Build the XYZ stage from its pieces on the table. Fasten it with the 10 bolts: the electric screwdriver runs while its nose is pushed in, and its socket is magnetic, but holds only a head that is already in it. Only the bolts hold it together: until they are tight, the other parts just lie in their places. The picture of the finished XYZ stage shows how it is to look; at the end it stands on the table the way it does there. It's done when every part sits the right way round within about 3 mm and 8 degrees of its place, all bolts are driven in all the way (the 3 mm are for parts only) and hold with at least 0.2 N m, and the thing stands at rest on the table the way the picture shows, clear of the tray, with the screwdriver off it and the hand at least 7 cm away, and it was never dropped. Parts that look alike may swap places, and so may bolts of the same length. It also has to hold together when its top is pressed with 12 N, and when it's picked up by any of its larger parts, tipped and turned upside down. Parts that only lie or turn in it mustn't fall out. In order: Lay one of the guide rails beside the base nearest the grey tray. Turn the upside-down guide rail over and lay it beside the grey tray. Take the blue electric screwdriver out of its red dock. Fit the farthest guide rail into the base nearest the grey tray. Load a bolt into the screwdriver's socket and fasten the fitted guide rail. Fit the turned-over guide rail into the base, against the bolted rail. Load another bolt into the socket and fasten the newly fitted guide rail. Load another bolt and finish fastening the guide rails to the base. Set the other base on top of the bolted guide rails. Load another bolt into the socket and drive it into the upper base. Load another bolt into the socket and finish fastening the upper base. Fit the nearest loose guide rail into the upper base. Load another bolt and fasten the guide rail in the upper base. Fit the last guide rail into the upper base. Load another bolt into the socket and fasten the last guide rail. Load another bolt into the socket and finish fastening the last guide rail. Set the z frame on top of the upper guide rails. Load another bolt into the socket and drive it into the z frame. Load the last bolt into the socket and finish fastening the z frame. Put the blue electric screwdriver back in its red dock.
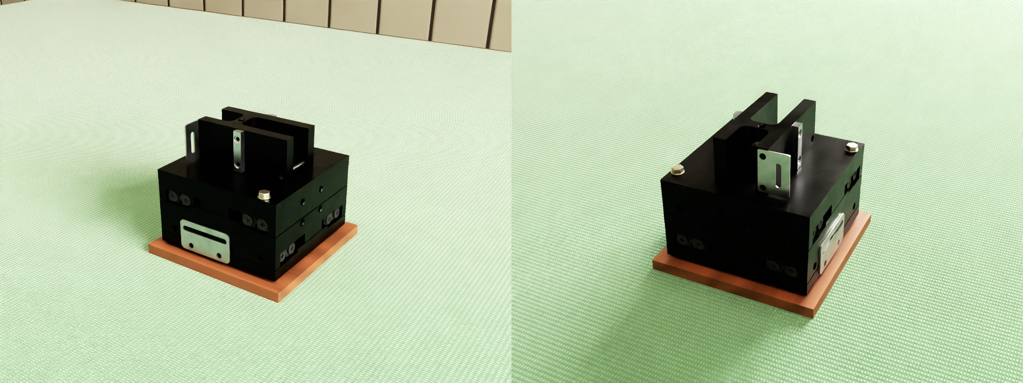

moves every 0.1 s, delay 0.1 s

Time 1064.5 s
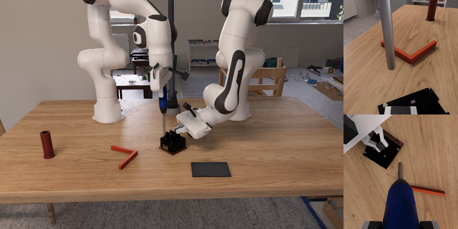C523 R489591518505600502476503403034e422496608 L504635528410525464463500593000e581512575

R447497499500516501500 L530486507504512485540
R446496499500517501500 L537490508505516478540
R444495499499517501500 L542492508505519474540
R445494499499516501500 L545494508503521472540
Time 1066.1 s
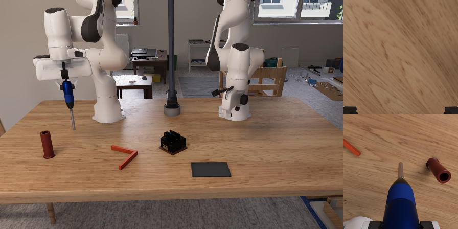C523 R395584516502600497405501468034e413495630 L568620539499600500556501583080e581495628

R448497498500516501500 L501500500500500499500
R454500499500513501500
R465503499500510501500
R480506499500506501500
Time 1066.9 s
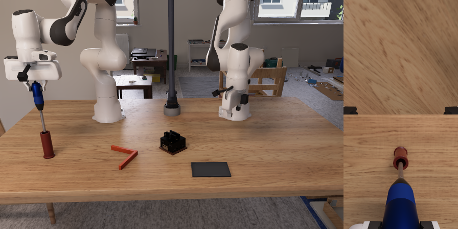C523 R368586515500600496400500496034e410495622 L569620539501600500557500582080e581495629

hold
hold
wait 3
R500500500
R500502500
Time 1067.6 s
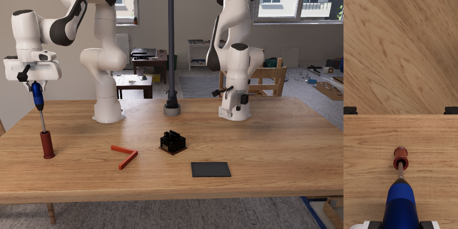C523 R368586515500600496400500496034e410495622 L569620539501600500557500582080e581495629

R500503500
R500504500
R500504500
R500505500
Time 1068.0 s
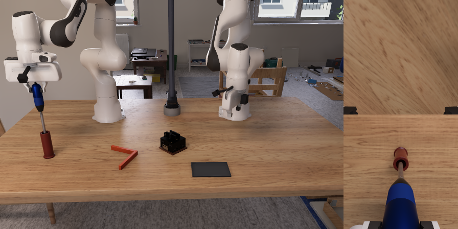C523 R368588515500600496400500496034e410495621 L569620539501600500557500582080e581495629

R501505500
R501504501
R500503500
R499502500
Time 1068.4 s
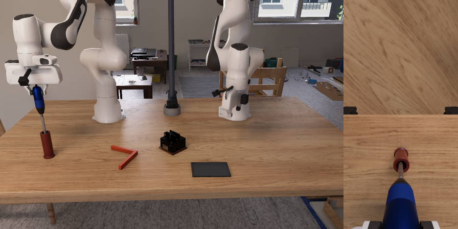C523 R368590515500600497400500496034e409495621 L569620539501600500557500582080e581495629

hold
R500499500
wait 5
R500501500
R500506500
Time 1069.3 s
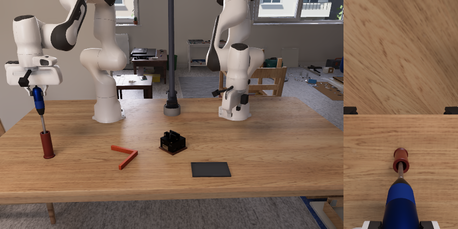C523 R368591515500600496400500496034e409495620 L569620539501600500557500582080e581495629

R500513500
R500521500
R500526500
R500528500
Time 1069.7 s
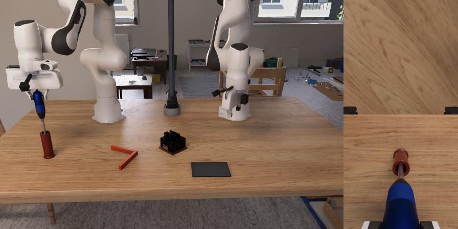C523 R368596515500600496400500496034e408495617 L569620539501600500557500582080e581495629

R500527500
R500526501
R500522500
R500514500
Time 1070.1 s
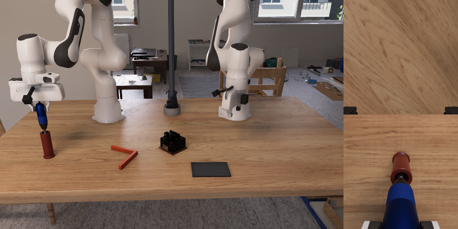C523 R368609515500600497400500496034e406495610 L569620539501600500557500582080e581495629

R501509500
R501506500
R501504500
R501502500
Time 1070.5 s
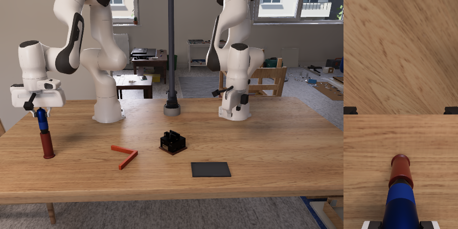C523 R368614515499600496400499496034e405496606 L569620539501600500557500582080e581495629

hold
hold
hold
R502502500
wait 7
R501503500500500499540
R501503500500500499540
R501503500500500499540
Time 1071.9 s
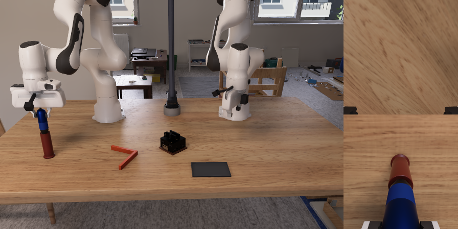C523 R368614515499600497400499496034e405496606 L569620539500600500557500582080e581495629

R501503500499500499540
R500500500499500499527
hold
hold
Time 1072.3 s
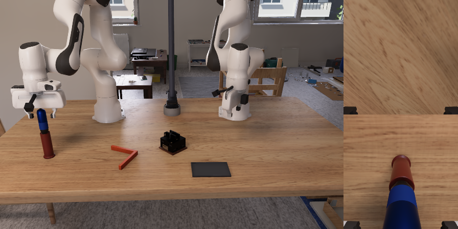C523 R368615515500600496400500496080e405496606 L569620539500600500557500582080e581495629

hold
R500498500
R500493501
R500486501
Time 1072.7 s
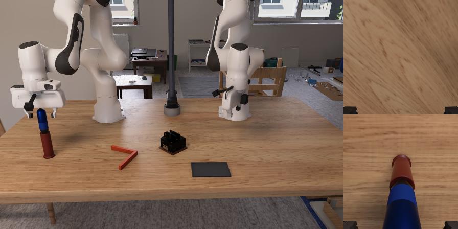C523 R368614515500600496400500496080e405496606 L569620539500600500557500582080e581495629

R500478500
R500476500
R500478501
R500485501
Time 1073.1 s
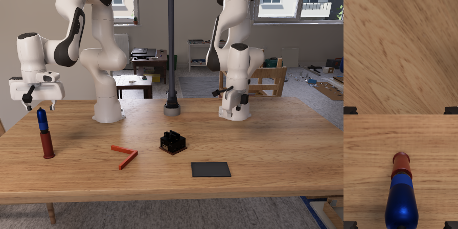C523 R368605515500600496400500496080e406495612 L569620539500600500557500582080e581495629

R500492500
hold
hold
hold
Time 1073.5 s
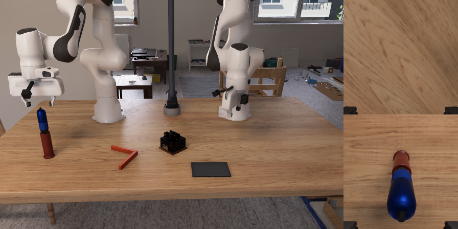C523 R368602516500600496400500496080e407495615 L569620539500600500557500582080e581495629

hold
hold
hold
hold
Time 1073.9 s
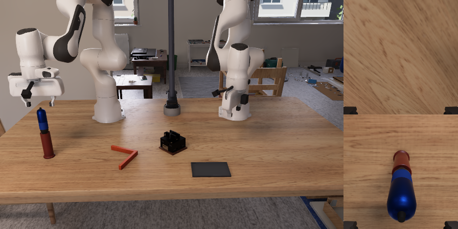C523 R368602516500600496400500496080e407495615 L569620539500600500557500582080e581495629

hold
hold
hold
hold
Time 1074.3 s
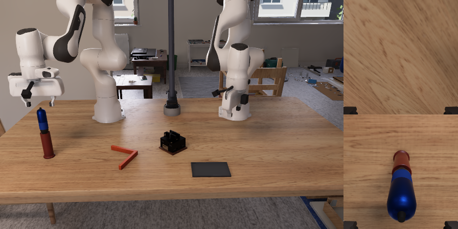C523 R368602516500600496400500496080e407495615 L569620539500600500557500582080e581495629

done
